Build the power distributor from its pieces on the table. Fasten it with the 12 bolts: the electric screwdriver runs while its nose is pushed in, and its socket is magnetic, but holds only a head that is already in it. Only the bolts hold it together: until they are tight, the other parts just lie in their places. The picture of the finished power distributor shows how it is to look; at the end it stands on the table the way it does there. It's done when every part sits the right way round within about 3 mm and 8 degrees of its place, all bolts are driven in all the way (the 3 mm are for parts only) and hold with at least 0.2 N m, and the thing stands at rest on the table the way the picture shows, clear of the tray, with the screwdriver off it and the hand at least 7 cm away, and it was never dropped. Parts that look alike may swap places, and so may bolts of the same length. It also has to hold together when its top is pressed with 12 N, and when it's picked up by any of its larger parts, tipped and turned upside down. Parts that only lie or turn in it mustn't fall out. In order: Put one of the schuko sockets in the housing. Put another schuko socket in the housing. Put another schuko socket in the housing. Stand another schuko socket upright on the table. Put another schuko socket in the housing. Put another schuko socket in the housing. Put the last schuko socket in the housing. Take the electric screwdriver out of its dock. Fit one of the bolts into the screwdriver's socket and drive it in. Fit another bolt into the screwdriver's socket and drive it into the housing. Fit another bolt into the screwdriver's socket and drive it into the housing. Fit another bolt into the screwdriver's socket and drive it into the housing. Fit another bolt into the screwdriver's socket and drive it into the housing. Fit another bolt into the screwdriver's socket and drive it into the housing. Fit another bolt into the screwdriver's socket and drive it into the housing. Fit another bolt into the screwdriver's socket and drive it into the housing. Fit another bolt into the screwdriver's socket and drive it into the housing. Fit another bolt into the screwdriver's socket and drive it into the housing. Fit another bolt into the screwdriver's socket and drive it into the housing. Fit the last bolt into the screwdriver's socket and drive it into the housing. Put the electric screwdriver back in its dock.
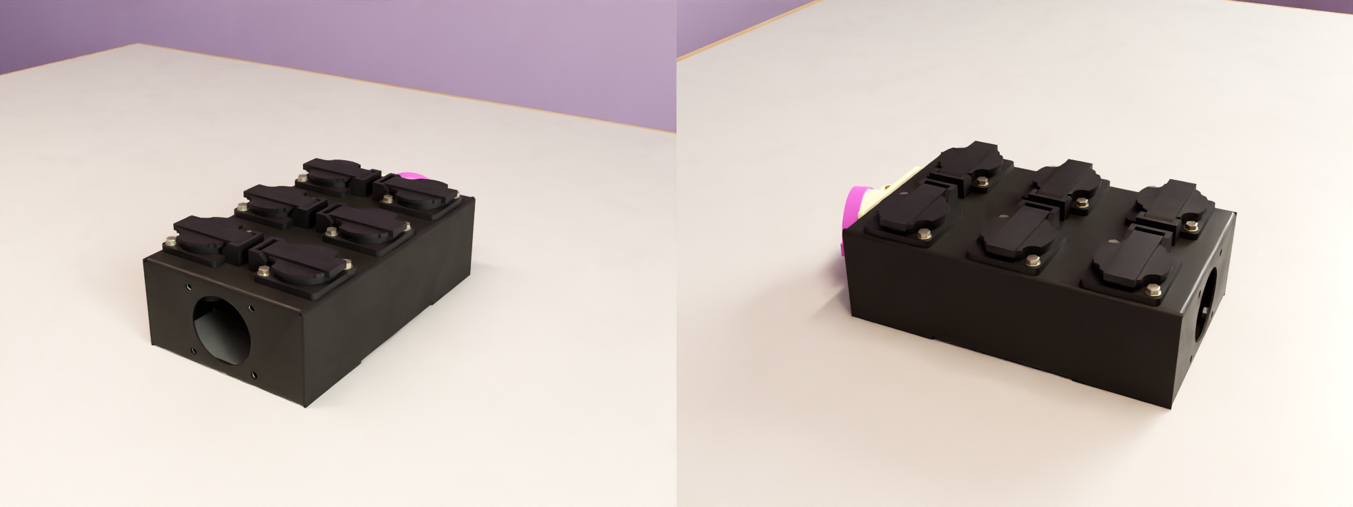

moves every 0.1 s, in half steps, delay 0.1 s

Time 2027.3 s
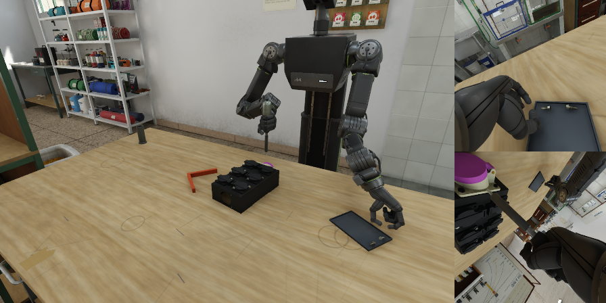C525 R526592490423513438563520425000t530554586i517530558m505526562r492523559l482523558e524603601 L608641403481594471416500554006t515473590i515447591m505463562r492466555l482467550e621599501

hold
hold
hold
hold
hold
Rr499515486
hold
hold
hold
Ri500507488
hold
hold
hold
hold
hold
hold
hold
hold
hold
hold
hold
hold
hold
hold
Rr497514486
hold
hold
hold
hold
hold
Rr499515486
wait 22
Rr497514486
hold
hold
hold
hold
Rr499514486
hold
Ri501507489
hold
hold
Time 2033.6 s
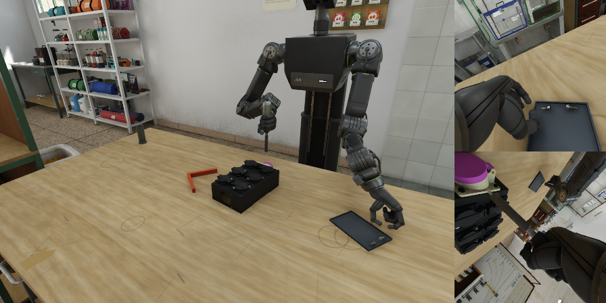C525 R526592490423513438563520425000t530554586i517530559m505526562r493523559l482523558e524603601 L608641403481594471416500554006t515473590i515447591m505463562r492466555l482467550e621599501

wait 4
R497496492501500504500
R489496478500502513500
R481498464499504523500
R477502455500504530500
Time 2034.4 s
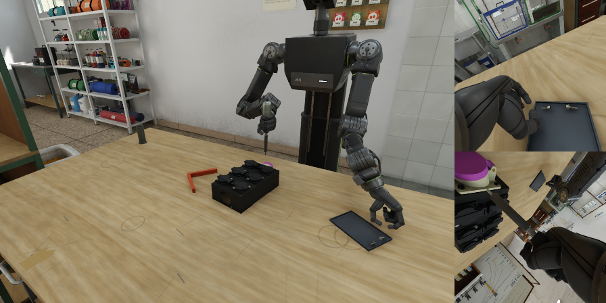C525 R524592487421508439561524425000t530554586i517530559m505526562r493523559l482523558e524603598 L608641403481594471416500554006t515473590i515447591m505463562r492466555l482467550e621599501

R479508461500504527500i500507488
R488518477
R496520491500500507500
R500516500
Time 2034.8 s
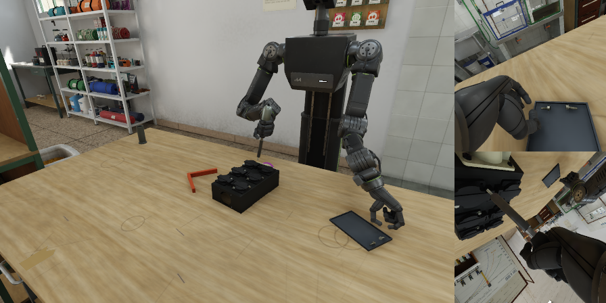C525 R521594482420498440557531424000t530554586i517530559m505526562r493523559l482523558e525603594 L608641403481594471416500554006t515473590i515447591m505463562r492466555l482467550e621599501

R501510502
hold
hold
R501500502
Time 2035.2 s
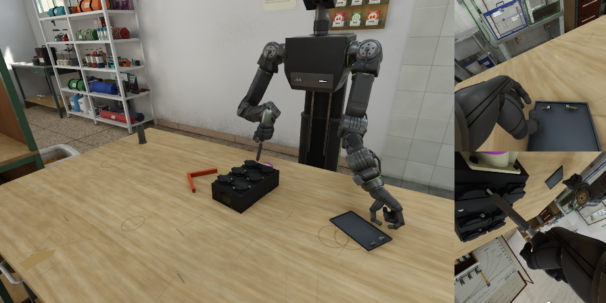C525 R521596481420498440557531424000t530554586i517530559m505526562r493523559l482523558e525604595 L608641403481594471416500554006t515473590i515447591m505463562r492466555l482467550e621599501

hold
hold
hold
hold
hold
hold
hold
hold
Rr498514486
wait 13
